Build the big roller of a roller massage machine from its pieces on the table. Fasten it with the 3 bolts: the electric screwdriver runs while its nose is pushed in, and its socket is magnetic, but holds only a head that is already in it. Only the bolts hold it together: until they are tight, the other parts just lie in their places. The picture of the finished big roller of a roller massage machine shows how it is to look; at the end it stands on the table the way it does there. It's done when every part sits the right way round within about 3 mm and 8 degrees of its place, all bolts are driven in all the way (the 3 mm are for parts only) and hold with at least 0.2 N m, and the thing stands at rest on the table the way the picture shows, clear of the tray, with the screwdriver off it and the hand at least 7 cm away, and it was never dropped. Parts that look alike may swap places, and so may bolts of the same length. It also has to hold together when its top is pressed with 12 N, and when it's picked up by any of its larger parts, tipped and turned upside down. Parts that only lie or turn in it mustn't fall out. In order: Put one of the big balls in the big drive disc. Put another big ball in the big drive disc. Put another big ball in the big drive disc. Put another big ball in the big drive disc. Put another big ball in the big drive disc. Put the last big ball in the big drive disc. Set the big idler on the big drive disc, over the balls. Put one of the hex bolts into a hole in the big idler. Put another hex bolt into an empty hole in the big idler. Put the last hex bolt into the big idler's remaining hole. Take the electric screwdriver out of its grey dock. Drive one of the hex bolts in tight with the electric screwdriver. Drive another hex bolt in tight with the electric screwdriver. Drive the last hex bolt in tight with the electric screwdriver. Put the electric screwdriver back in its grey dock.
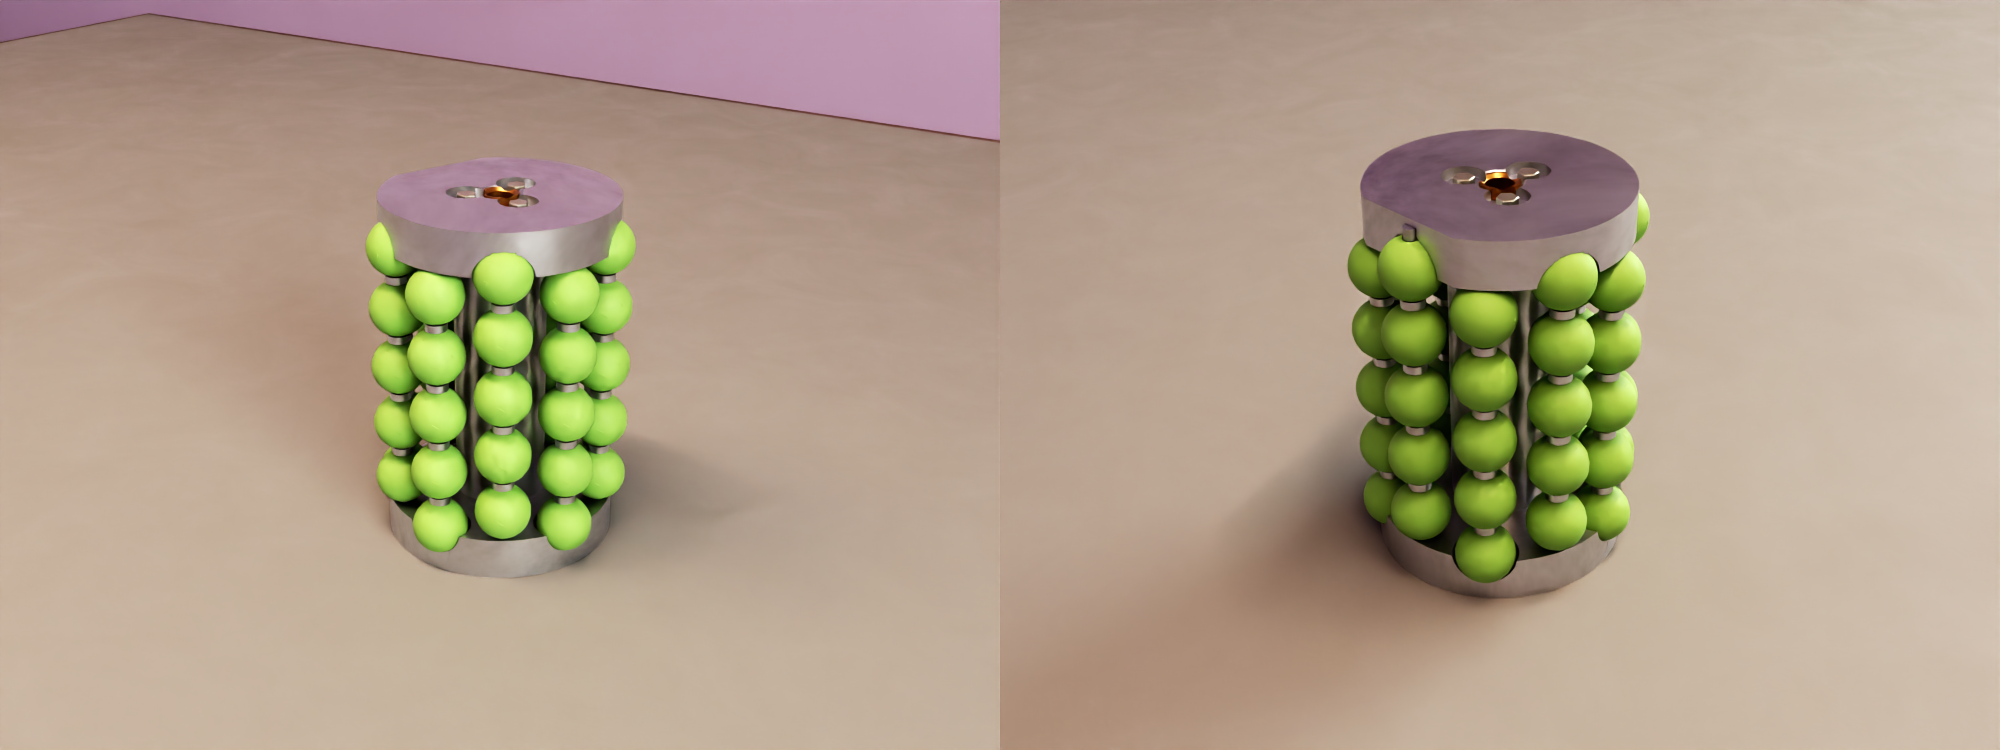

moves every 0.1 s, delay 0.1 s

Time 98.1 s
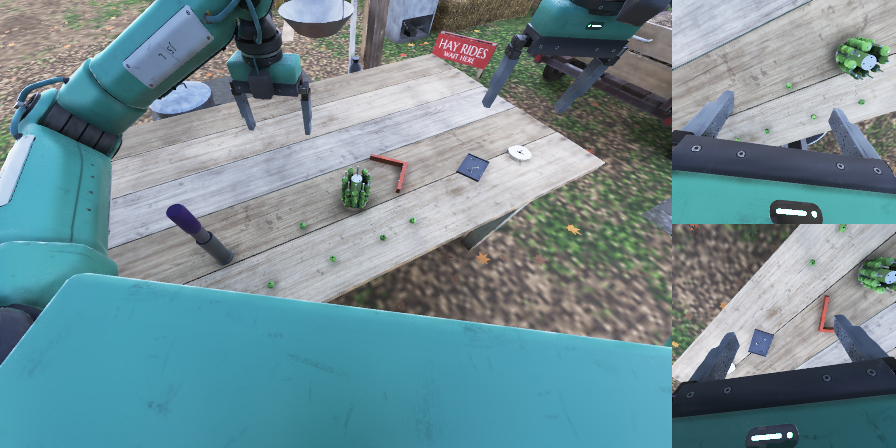C559 R579558344499600500401499511110e641543287 L468576354500600500599500488110e388560330

R500499499 L500499499
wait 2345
L499500499
hold
R499500499
hold
Re501496500 Le499496499
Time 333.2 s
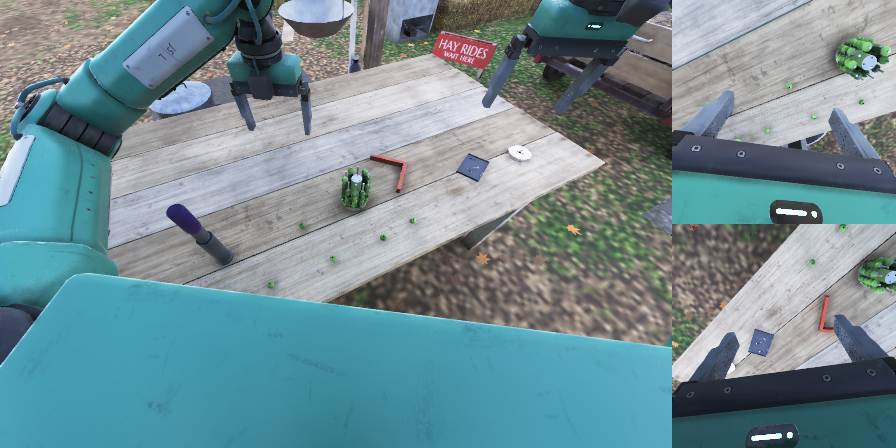C559 R579558344499600500401499511110e641543287 L468576354500600500599500488110e388560330

hold
Re502492499 Le498494498
hold
Re502491498 L500499499e498492498
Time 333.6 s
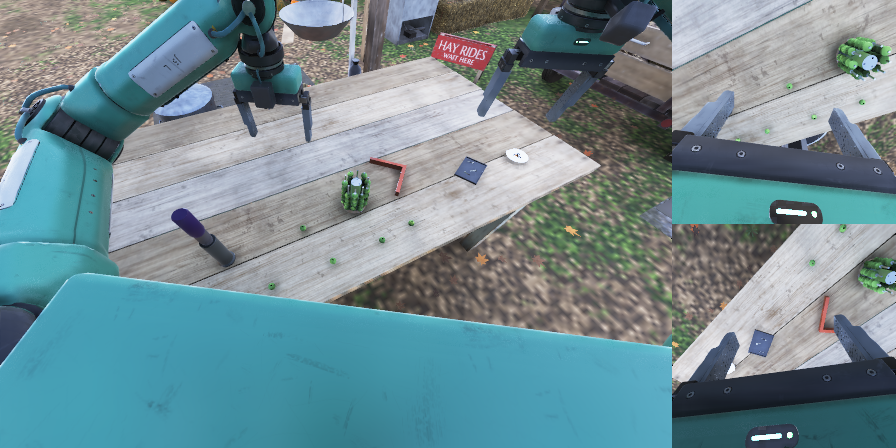C559 R579563344499600500401499511110e642545287 L468581354500600500599500488110e387563329

Re502491498 Le497492497
Re503489498 Le497490497
Re502491498 Le497492497
Re502490498 Le498491497
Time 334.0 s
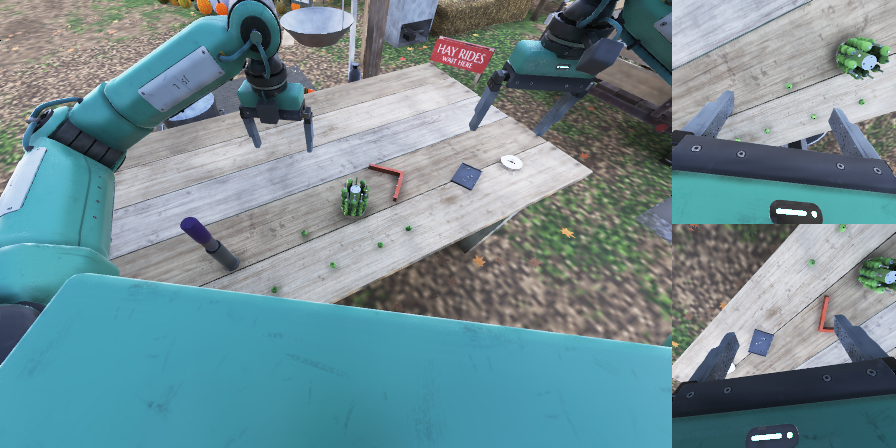C558 R579571344499600500401499511110e643549285 L468589354500600500599500488110e385567328

Re502489498 Le498490497
Re502488498 Le497489496
Re502487497 Le497488496
R499500498e502487498 Le498488496
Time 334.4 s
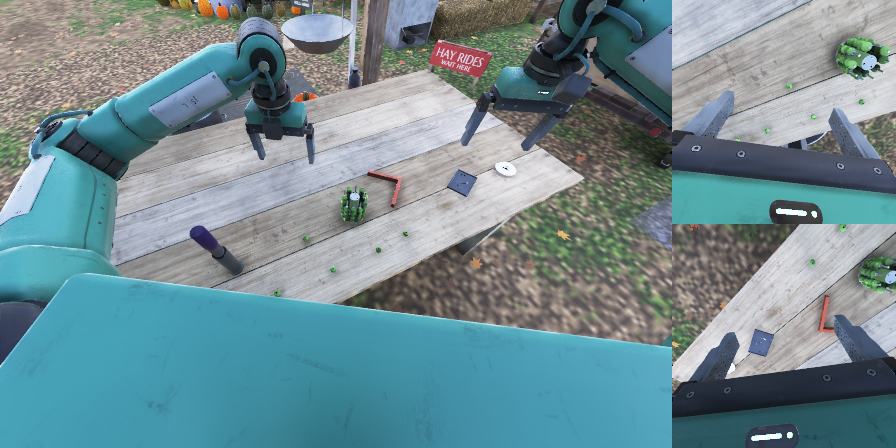C559 R579580344499600500401499511110e644553284 L468599354500600500599500488110e384572326

Re502487498 Le498488496
Re501487498 Le498488496
Re501486498 Le498488496
R500499499e501486498 Le499488496
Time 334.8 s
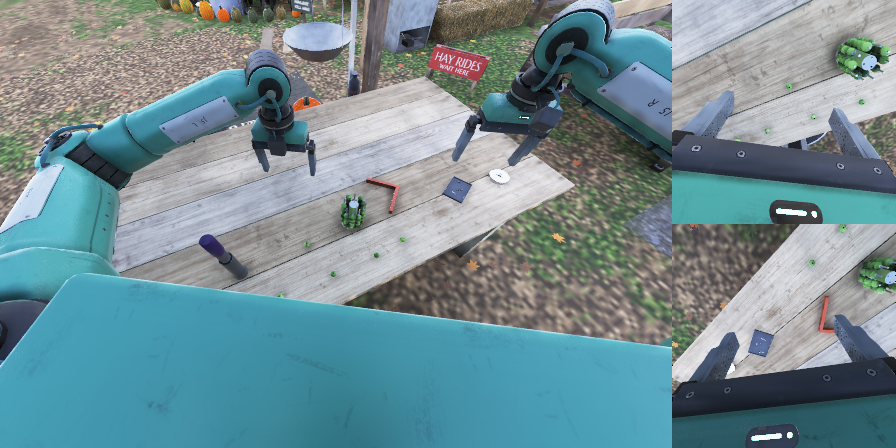C559 R579591344499600500401499511110e645557282 L468609354500600500599500488110e383576325

Re501487499 Le499488496
Re500488499 Le499488497
Re500488499 Le499488497
Re500488499 Le500489497
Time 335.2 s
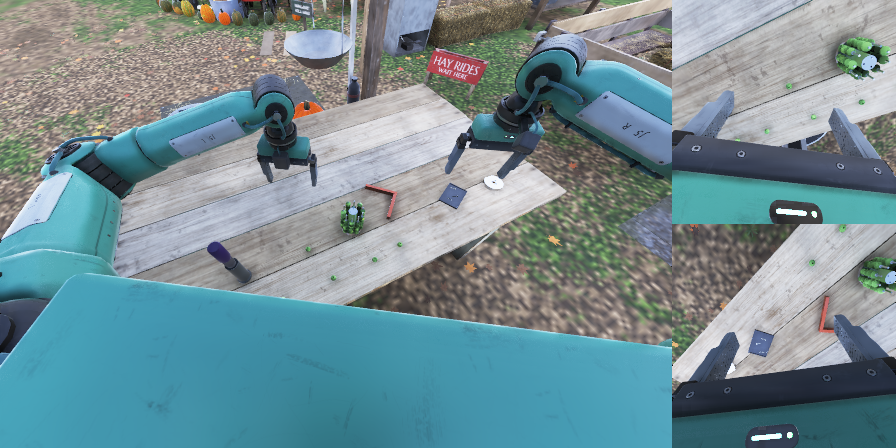C559 R579600344499600500401499511110e646560281 L468618354500600500599500488110e382580323

Re500488500 Le500489497
Re499489500 Le500490497
hold
R499498499e499491500 Le500491498
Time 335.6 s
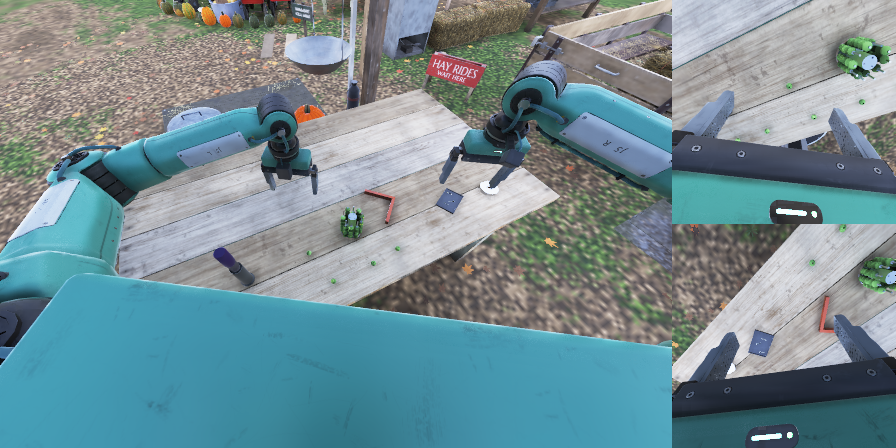C558 R579607344499600500401499511110e646563280 L468625354500600500599500488110e382584322

hold
Re499491500 Le501491498
hold
R500497499e499493501 L500497499
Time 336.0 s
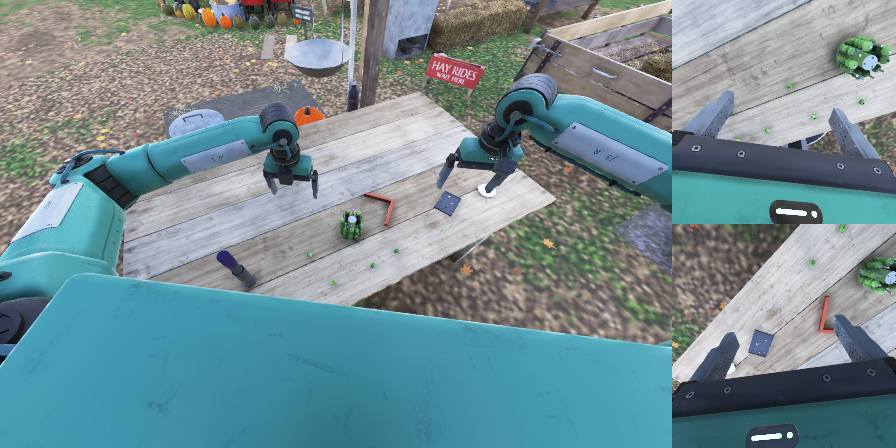C558 R579612344499600500401499511110e646565280 L468630354500600500599500488110e382585321

hold
hold
hold
R499498499
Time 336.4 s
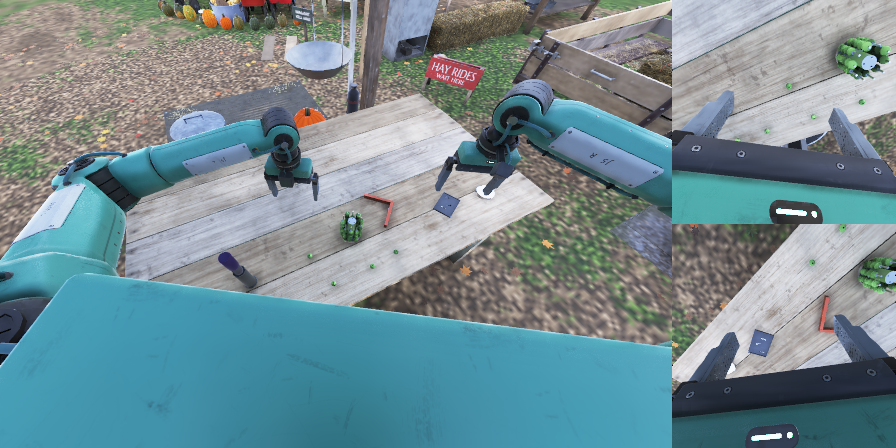C559 R579613344499600500401499511110e646565280 L468631353500600500599500488110e382586321

hold
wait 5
B501496505
B503487514
B507475526
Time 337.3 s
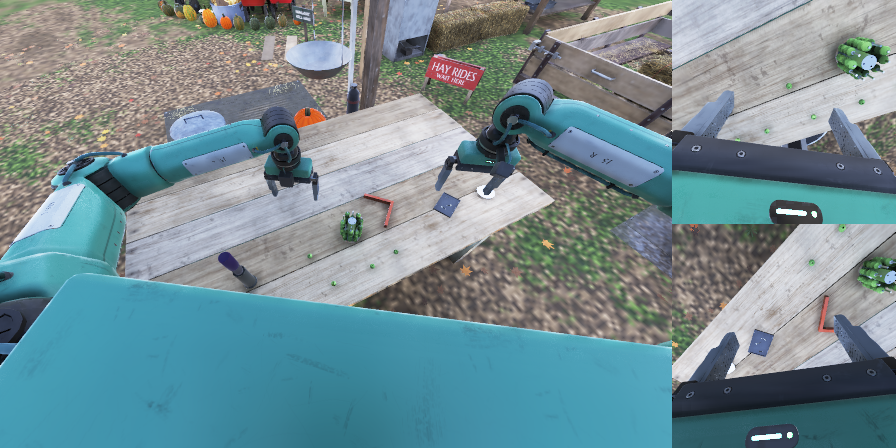C558 R579613344499600500401499511110e647565281 L469631354500600500599500488110e383586320

B510464538
B513454548
B516446557
B519441563
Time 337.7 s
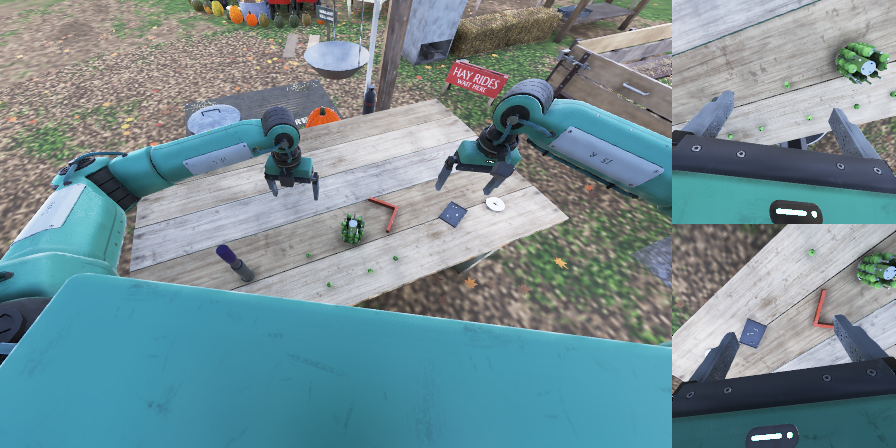C558 R579613344499600500401499512110e648565284 L469631354500600500599500488110e384586319

B520438568
B520436570
B520436569
B519438567
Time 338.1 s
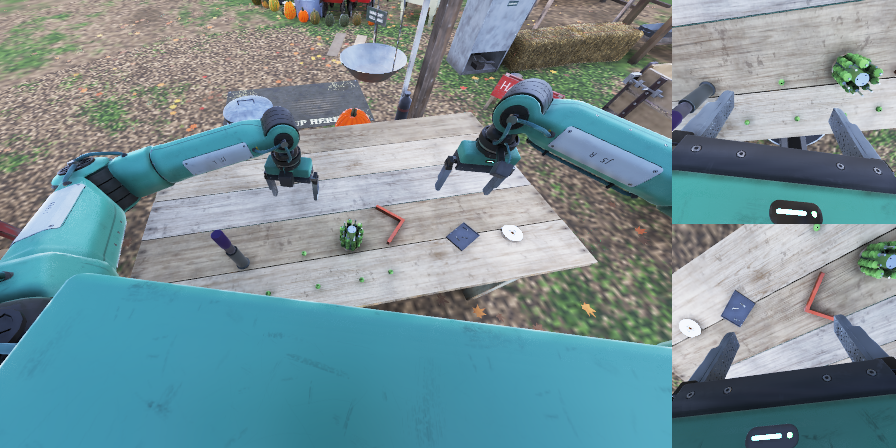C559 R579613344499600500401499511110e648565284 L468631354500600500599500488110e383586319

B518442562
B515449555
B512457545
B509467535
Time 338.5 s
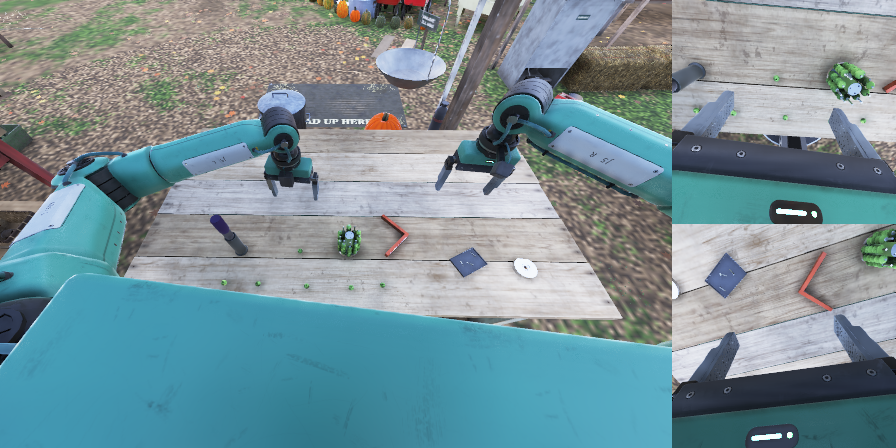C559 R578613344499600500401499511110e646565282 L468631353500600500599500488110e381586319

B506478524
B503490512
hold
hold
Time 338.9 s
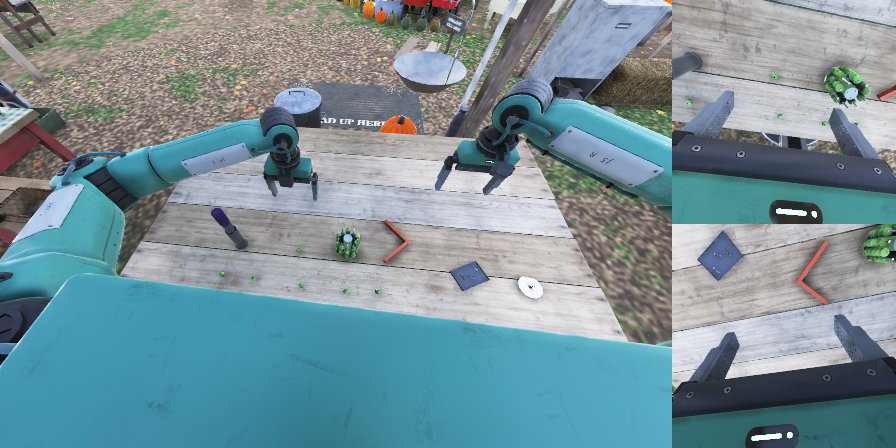C559 R578613344499600500401499511110e645565280 L468631353500600500599500488110e381586320

hold
hold
hold
hold
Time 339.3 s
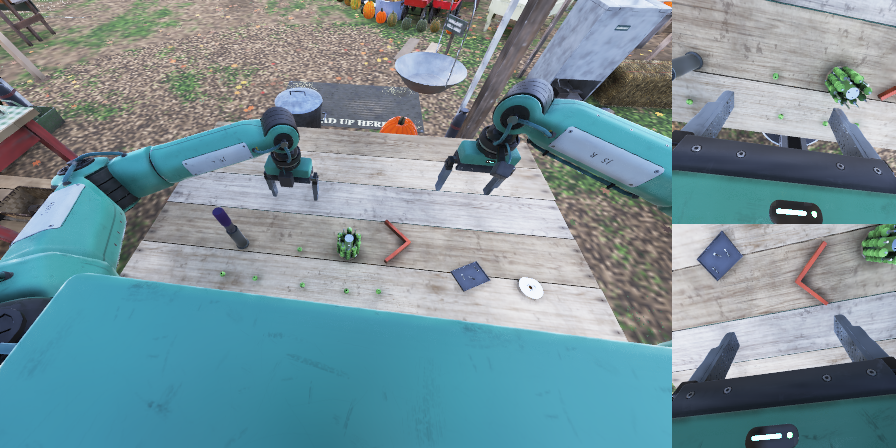C559 R579613344499600500401499511110e646565280 L468631354500600500599500488110e382586321

hold
hold
hold
hold
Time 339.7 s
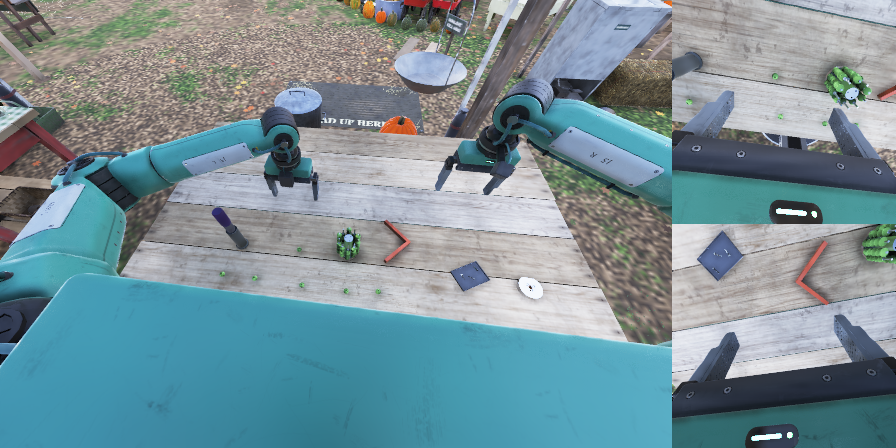C559 R579613344499600500401499511110e646565280 L468631353500600500599500488110e382586321

hold
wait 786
L499501498500500500497
L498505497500499500500
L498512496500497500490
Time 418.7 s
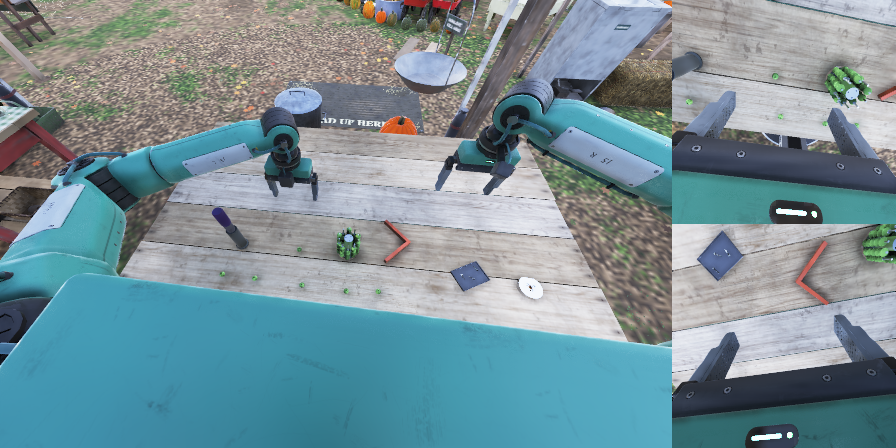C559 R579613344499600500401499511110e646565280 L468632353500600500599500489107e382586320

L497521494500495500500
L496531491500493500484
L495540488500491500500
L494547487501490500484
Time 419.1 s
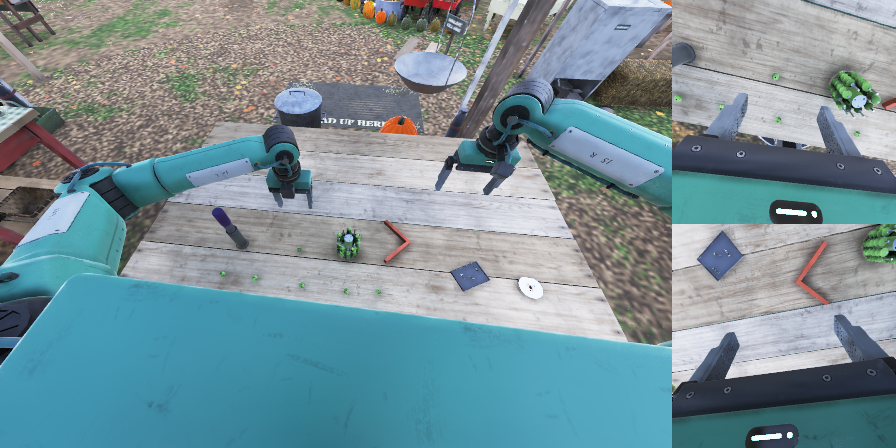C559 R579613344499600500401499511110e646565280 L467644350500600499600500498081e380592317

L493549487501489500500
L493548487500489500485
L494548487500489499500
L495548488501490499490
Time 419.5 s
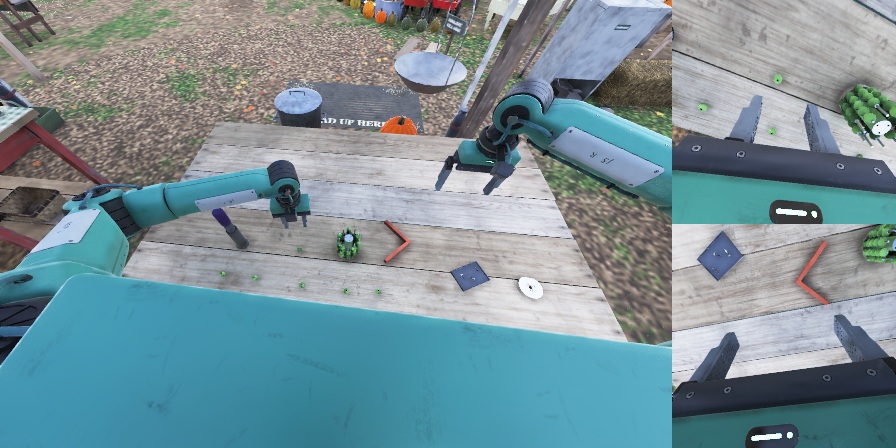C559 R579613344499600500401499511110e646565280 L464665345500600499599500514049e379600311

L497548489501492500500
L498543492500494500497
L499536494500496500500
L499527497
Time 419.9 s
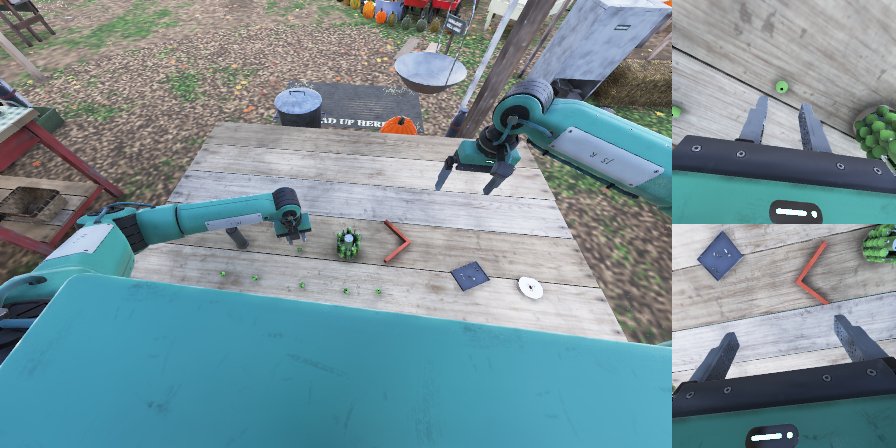C559 R579613344499600500401499511110e646565280 L463684342500600499597500524036e380608307

L499518498501499500500
L499509499
hold
L500500499
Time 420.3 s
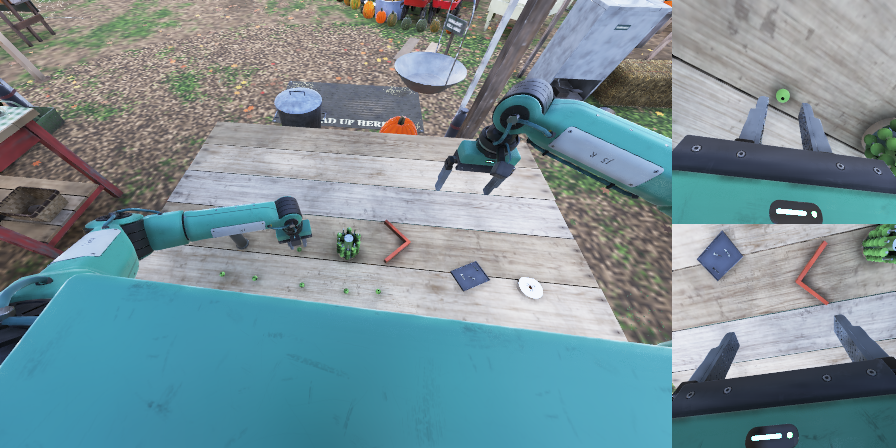C558 R579613344499600500401499511110e646565280 L463689341500600500597500525036e381610306

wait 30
L499500499
L499504499
L499508499
L499513499
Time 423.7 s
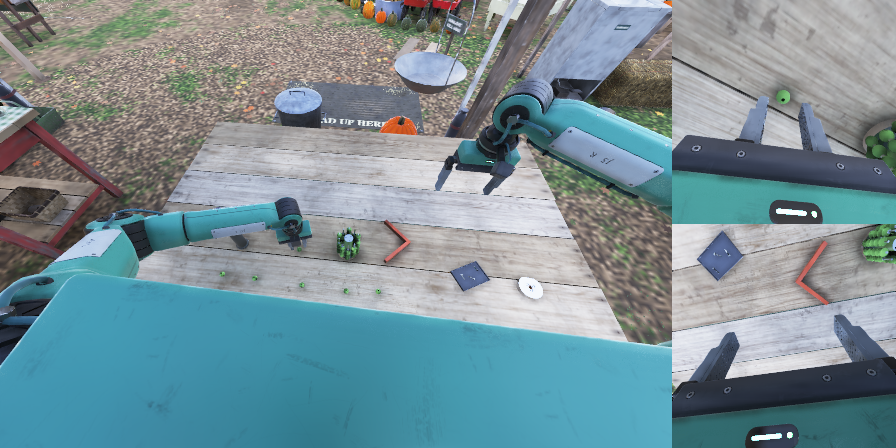C558 R579613344499600500401499511110e646565280 L463691341500600500597500525036e381610305

L499515499
L499514499
L499510499
L499505499
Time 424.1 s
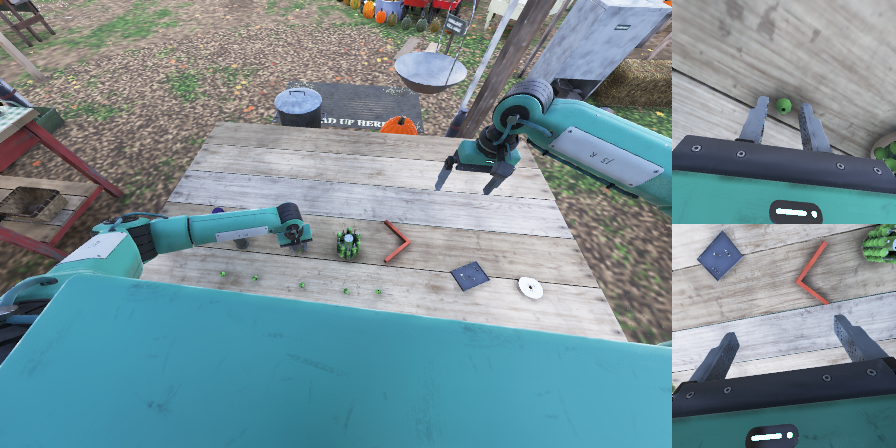C559 R579613344499600500401499511110e646565280 L463697341500600500597500525036e383612305

hold
hold
L500499499500500500464
hold
hold
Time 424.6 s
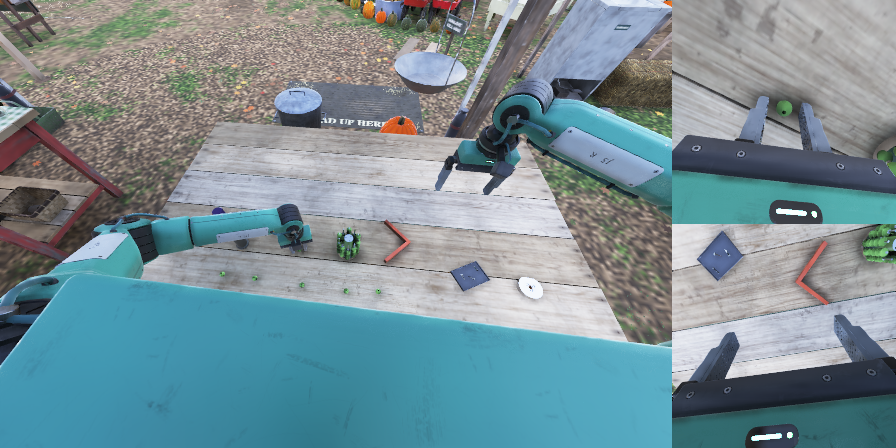C558 R579613344499600500401499511110e646565280 L463698341500600500597500525022e383613305

hold
hold
L499499499
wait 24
L500497499
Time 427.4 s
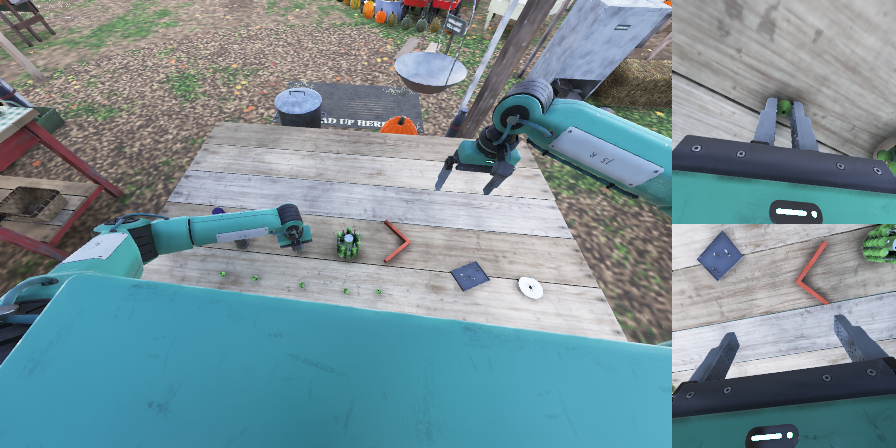C559 R579613344499600500401499511110e646565280 L463697341500600500597500525016e383612305

L500492499
L501484500
L502474499
L508465499
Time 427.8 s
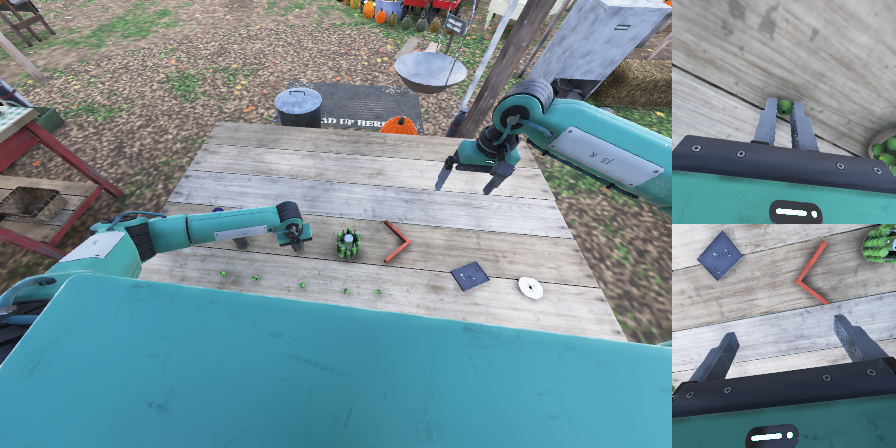C559 R579613344499600500401499511110e646565280 L463691341500600500597500525016e381610305

L517458498
L527458497
L535463497
L540468497
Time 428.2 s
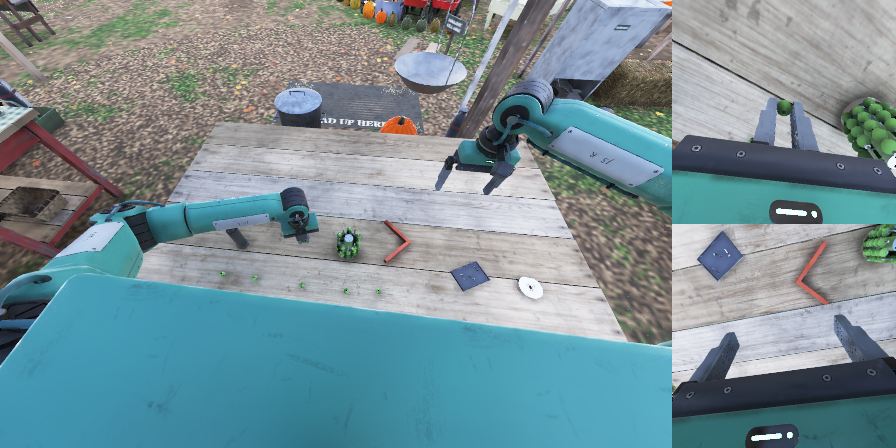C558 R579613344499600500401499511110e646565280 L474675341500600500597500525016e386607312

L543472496
L544473496
L544474496e539504517
L538482497
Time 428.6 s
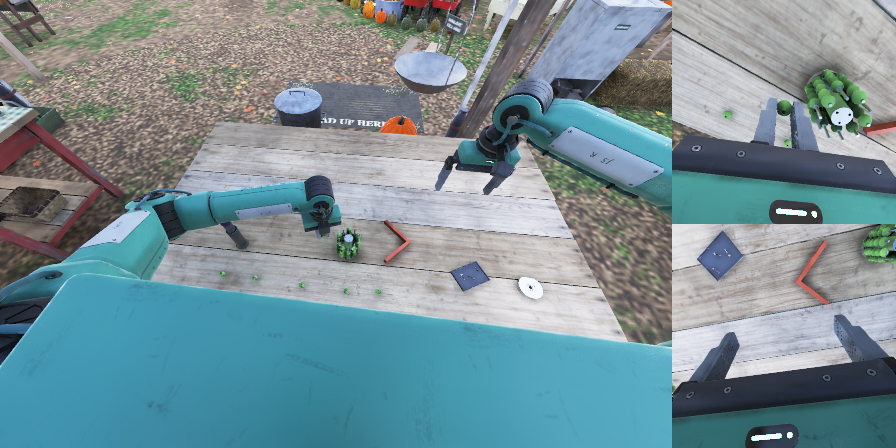C559 R579613344499600500401499511110e646565280 L492663339500600500597500525016e401608320

L530498498
L519509499500500499500
L507512499
L500509499
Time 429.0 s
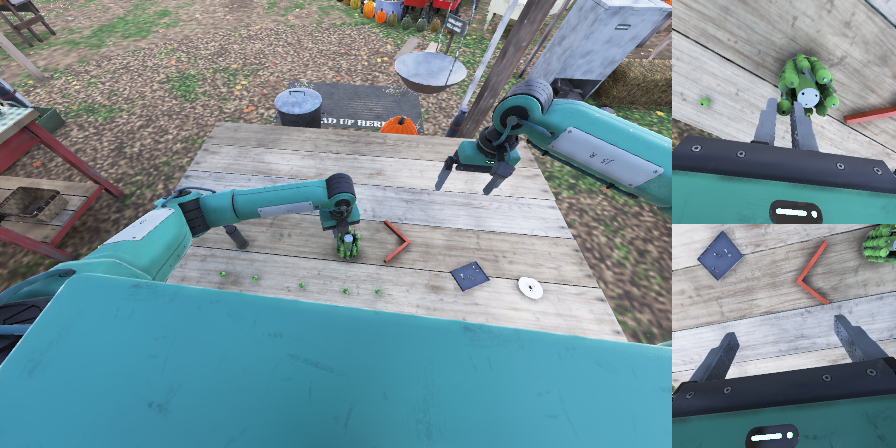C559 R578613344499600500401499511110e646565280 L501665339500600500597500525016e409611322

hold
hold
hold
hold
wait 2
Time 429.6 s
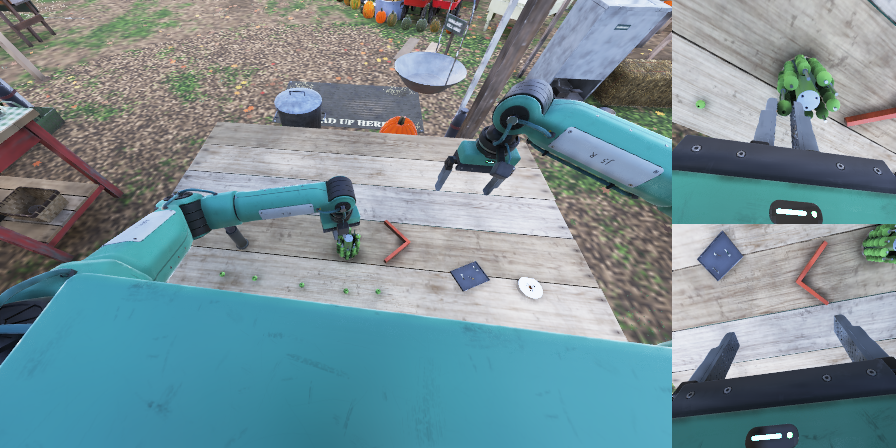C559 R579613344499600500401499511110e646565280 L501666339500600500597500525016e409611321

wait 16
L499500499
L499502499
L498503499
L499503498
L499503498
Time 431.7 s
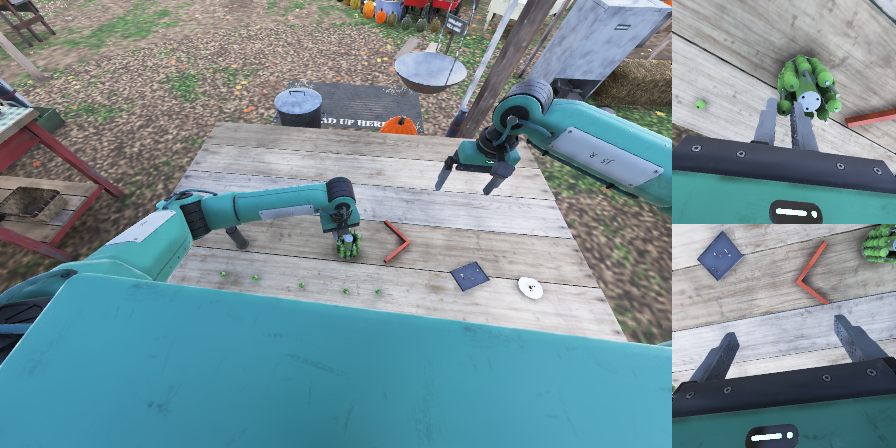C559 R579613344499600500401499511110e646565280 L501667339500600500597500525016e409612321

L499502499
L499501499
L499501499
L499501499
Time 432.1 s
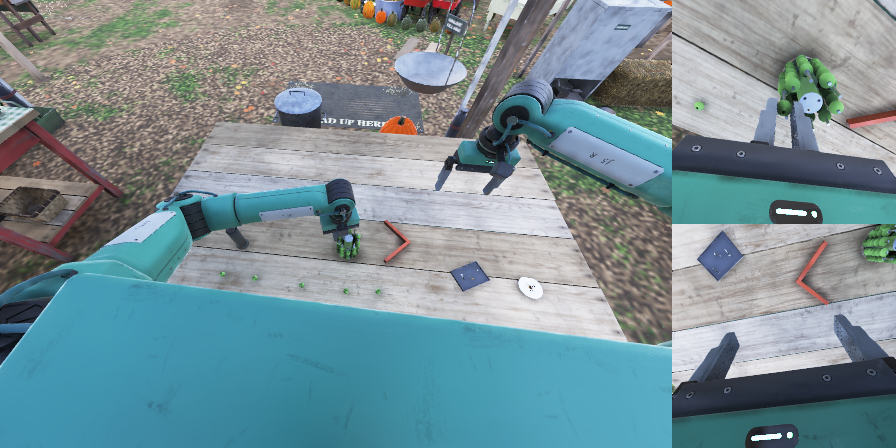C559 R579613344499600500401499511110e646565280 L501669339500600500597500525016e409612321

L499501500
L499501500
hold
L499502499
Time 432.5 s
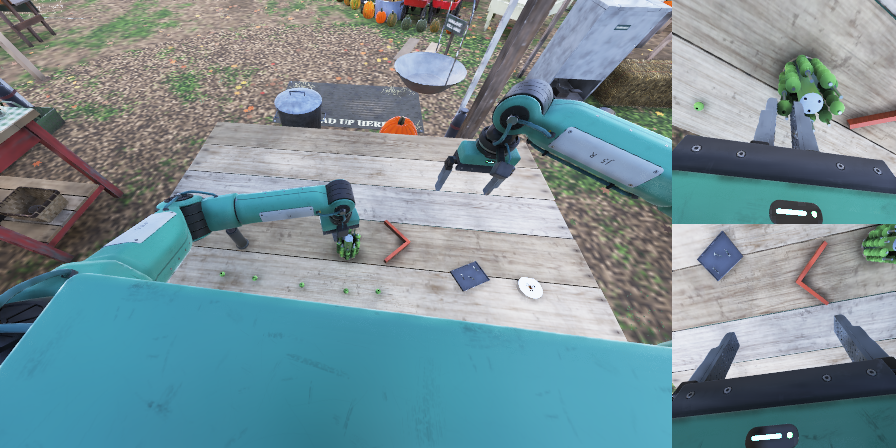C558 R579613344499600500401499511110e646565280 L501669339500600500597500525016e409612321

hold
L499502499
hold
L499501499
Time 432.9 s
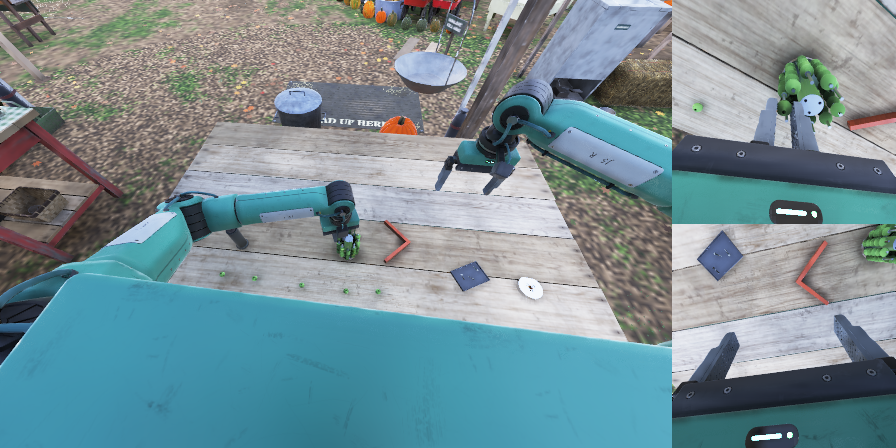C559 R579613344499600500401499511110e646565280 L501670339500600500597500525016e409612320

L499502500
L499503500
L500504500
L499504499
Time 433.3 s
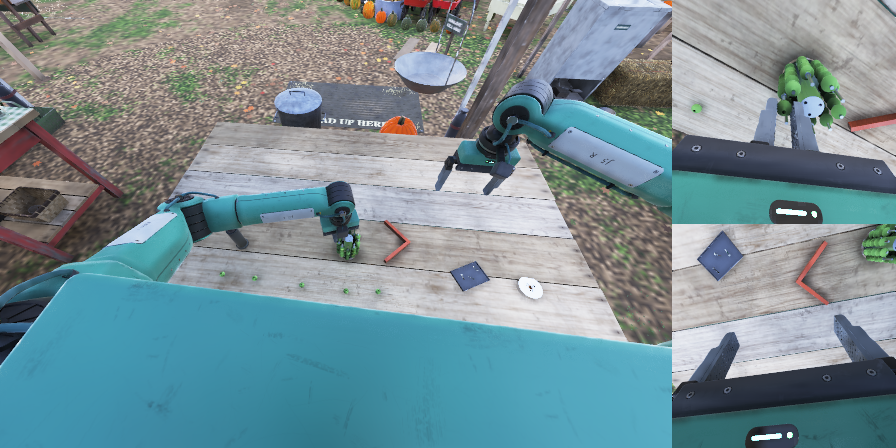C558 R579613344499600500401499511110e646565280 L501671339500600500597500525016e409613320

L499504499
L499503499
hold
hold
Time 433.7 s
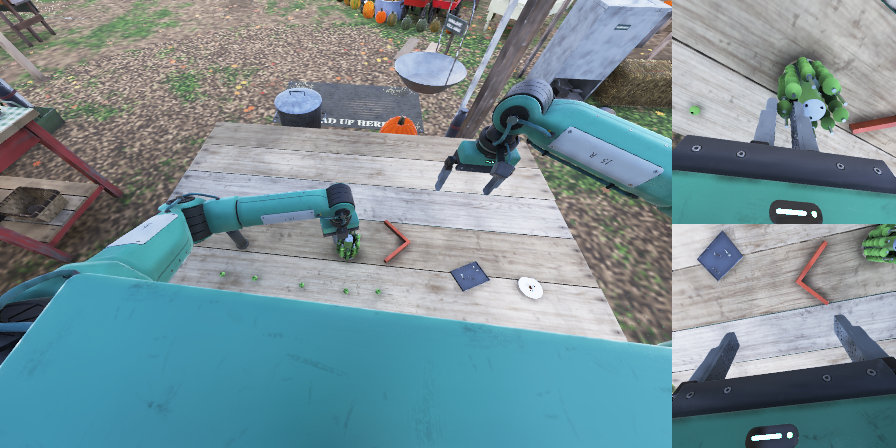C559 R579613344499600500401499511110e646565280 L501673339500600500597500525016e409613320

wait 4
L499499500500500500514
L499499500500500500511
hold
hold
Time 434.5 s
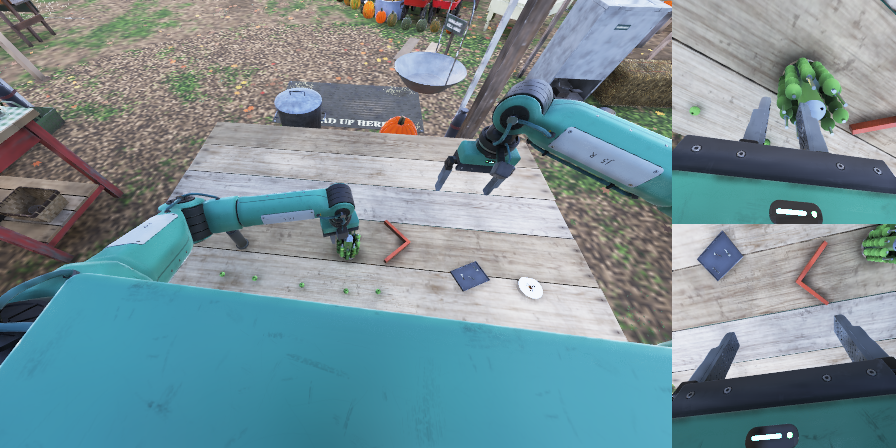C559 R579613344499600500401499511110e646565280 L501673339500600500597500525027e409613320

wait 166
L499496499
L499490498
L495483494500498500500
L490478489500495500505
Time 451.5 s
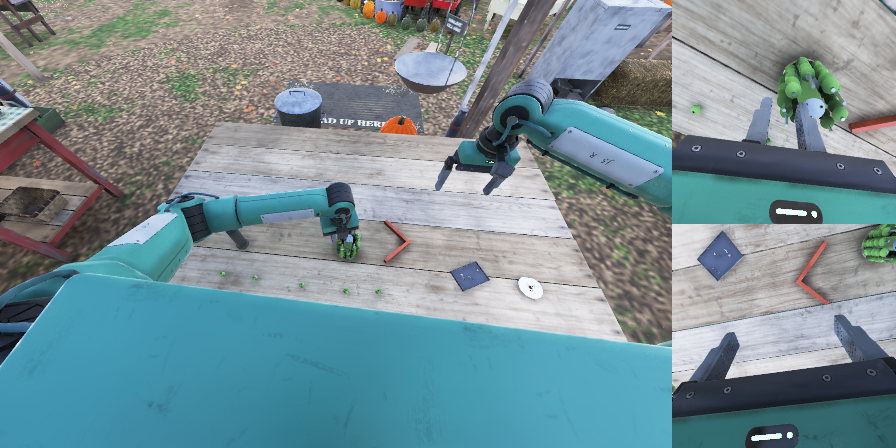C559 R579613344499600500401499511110e646565280 L501670339500600500597500525027e409612320

L480487481500489500500
L471502472500484500500
L464513466500482500500e466513474
L464516465500481500500
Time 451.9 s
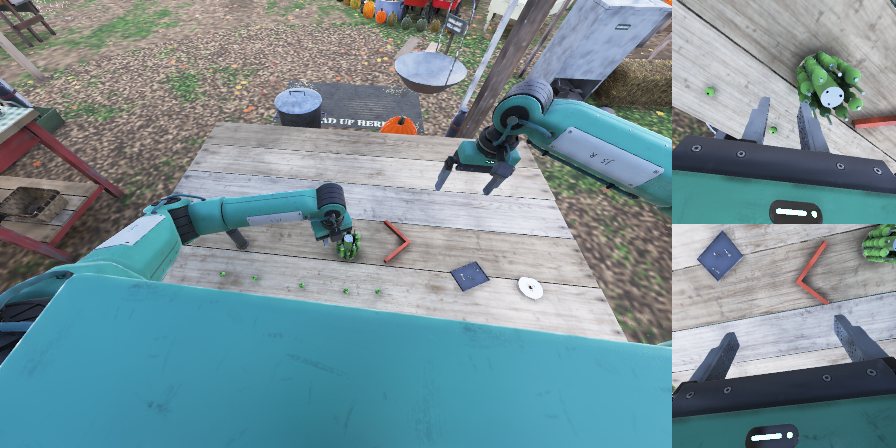C559 R579613344499600500401499511110e646565280 L491668330500600500591500542032e397614314

L465516465500481500500
L466516466500481500503
L467520467499482500500
L469524469499483500500
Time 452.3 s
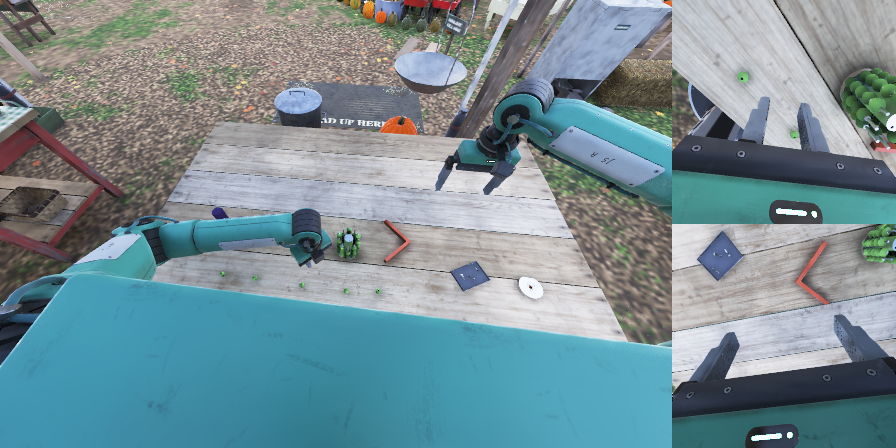C558 R579612344499600500401499511110e646565280 L477674316500600500576499565035e383617301

L476528476500487501500
L485530485500492501500
L493525493500496500500
L497516498
